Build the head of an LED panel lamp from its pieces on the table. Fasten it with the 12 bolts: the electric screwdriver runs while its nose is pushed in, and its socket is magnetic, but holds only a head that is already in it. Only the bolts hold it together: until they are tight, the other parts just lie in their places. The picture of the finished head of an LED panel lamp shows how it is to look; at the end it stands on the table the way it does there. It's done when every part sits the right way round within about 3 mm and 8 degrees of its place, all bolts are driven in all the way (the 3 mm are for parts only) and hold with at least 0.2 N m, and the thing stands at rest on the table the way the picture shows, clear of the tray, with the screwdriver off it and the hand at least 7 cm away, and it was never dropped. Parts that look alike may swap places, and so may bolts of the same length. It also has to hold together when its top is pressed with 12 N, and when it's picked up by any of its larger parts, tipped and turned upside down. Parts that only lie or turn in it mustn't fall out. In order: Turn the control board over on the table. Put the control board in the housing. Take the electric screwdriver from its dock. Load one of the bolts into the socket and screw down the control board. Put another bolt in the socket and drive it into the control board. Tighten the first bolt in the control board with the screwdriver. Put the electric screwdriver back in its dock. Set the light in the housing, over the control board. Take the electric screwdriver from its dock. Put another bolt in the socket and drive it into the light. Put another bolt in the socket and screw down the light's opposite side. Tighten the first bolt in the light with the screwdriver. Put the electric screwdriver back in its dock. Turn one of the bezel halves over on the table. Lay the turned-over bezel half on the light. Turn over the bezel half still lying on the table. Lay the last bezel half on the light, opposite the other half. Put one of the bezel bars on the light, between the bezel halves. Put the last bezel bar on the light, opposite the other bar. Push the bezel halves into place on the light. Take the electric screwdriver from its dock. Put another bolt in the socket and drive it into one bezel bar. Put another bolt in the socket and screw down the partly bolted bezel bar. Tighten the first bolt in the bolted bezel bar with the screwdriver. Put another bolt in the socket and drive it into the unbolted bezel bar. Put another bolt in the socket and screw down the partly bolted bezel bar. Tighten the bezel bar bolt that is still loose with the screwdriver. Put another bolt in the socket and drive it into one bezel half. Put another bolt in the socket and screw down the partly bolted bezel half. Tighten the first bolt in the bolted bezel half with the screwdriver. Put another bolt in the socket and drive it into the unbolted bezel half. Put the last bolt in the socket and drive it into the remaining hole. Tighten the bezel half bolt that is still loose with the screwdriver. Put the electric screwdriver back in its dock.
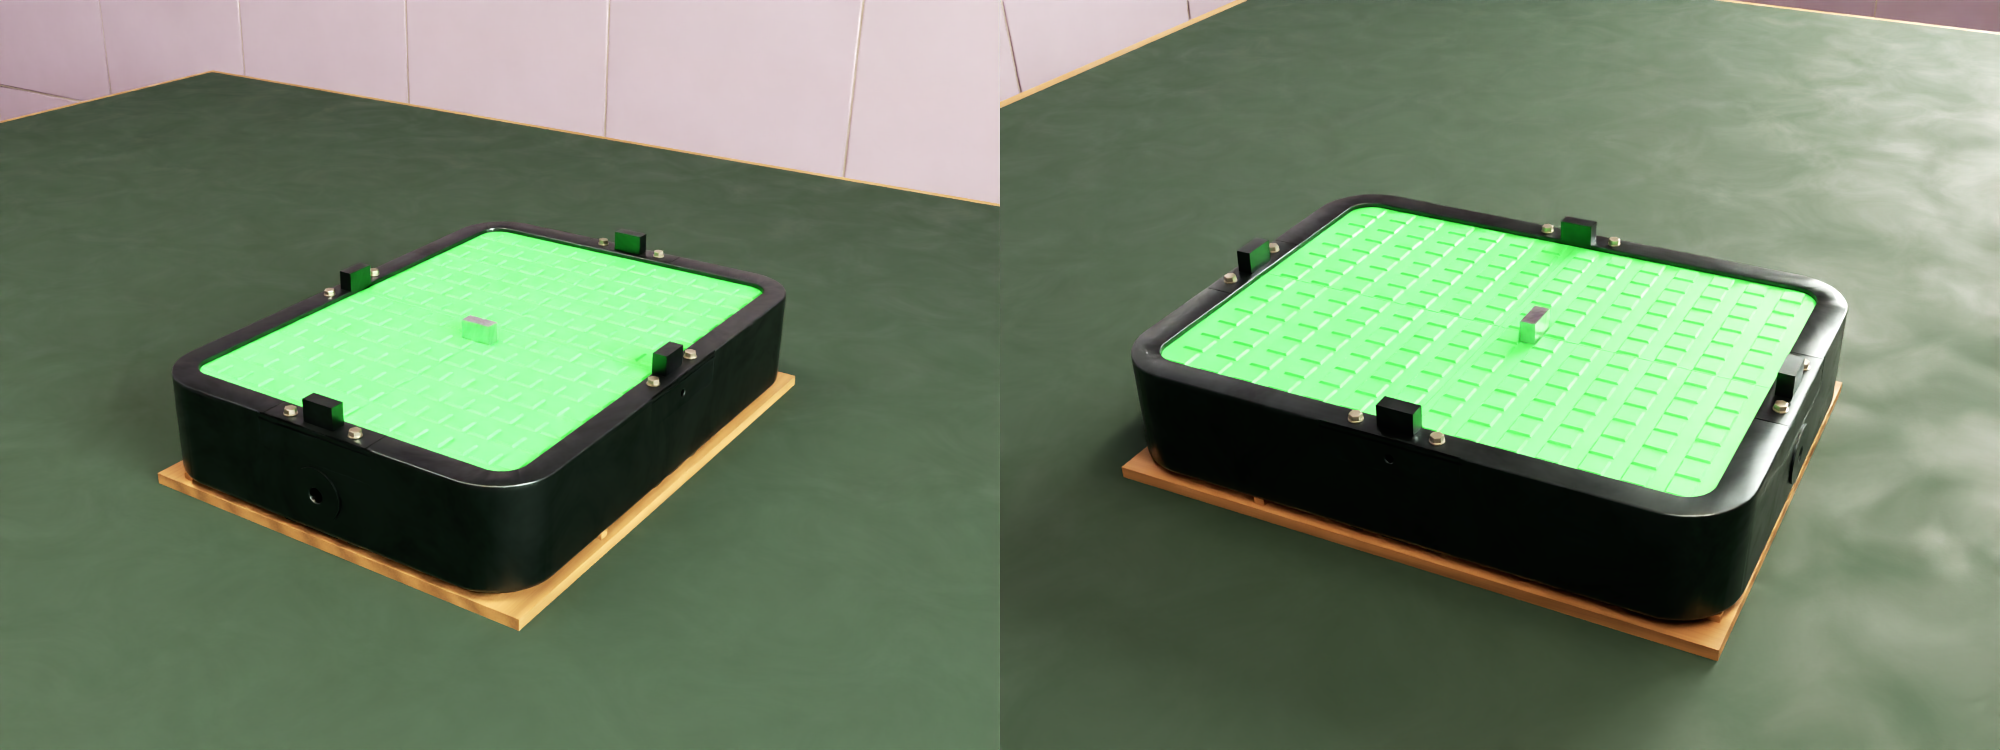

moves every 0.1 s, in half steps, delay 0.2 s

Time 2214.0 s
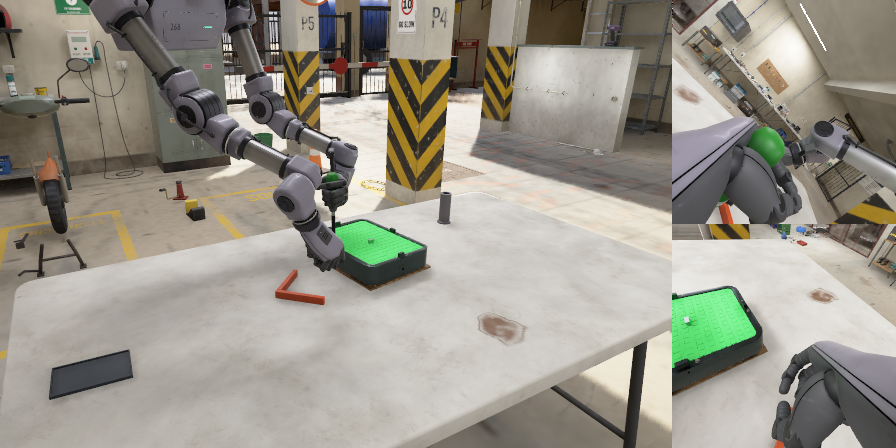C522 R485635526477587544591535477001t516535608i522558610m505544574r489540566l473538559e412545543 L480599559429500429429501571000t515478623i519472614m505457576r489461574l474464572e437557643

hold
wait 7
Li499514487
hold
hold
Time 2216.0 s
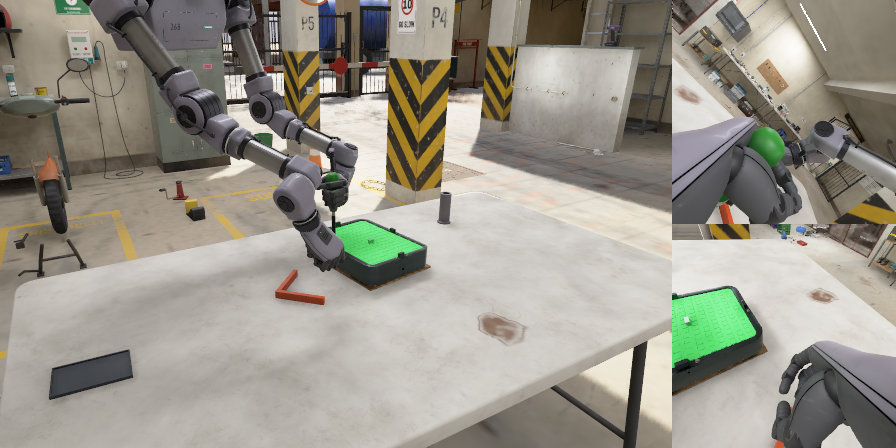C522 R484635526477587544591535477001t516535608i522558610m505544574r489540566l473538559e412545543 L480599559429500429429501571000t515478623i519472614m505457576r489461574l474464572e437557643

hold
hold
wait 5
B500499501
B501497504
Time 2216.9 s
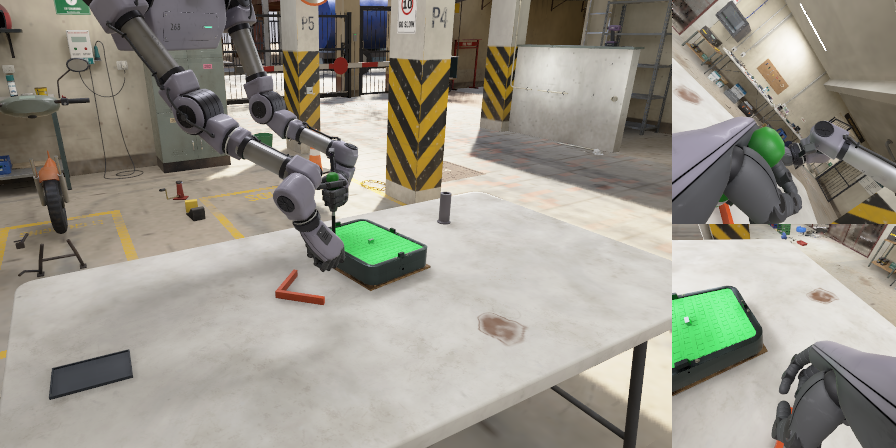C522 R484635526477587544591535477001t516535608i522558610m505544574r489540566l473538559e412545543 L480599559429500429429501571000t515478623i519472614m505457576r489461574l474464572e437557643

B501496506
Li499514487
hold
hold
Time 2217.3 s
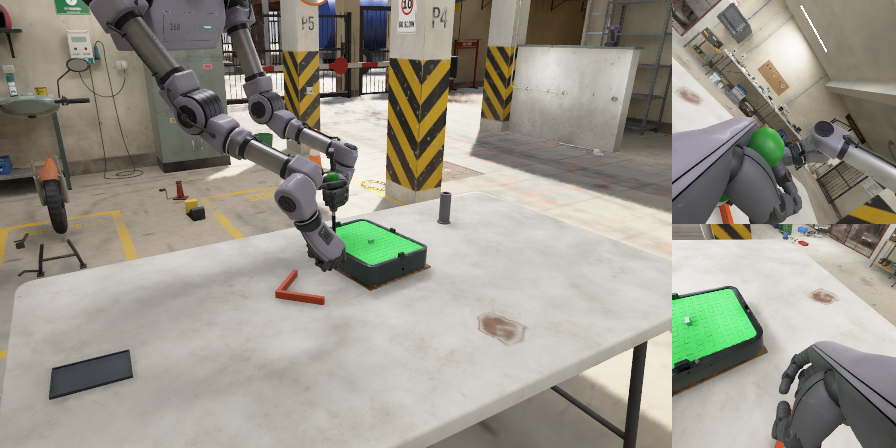C522 R485635526477587543591535478001t516535608i522558610m505544574r489540566l473538559e413545543 L480599559430500428428501570000t515479623i519472614m505457576r489461574l474464572e437557643

Li499515487
hold
hold
hold
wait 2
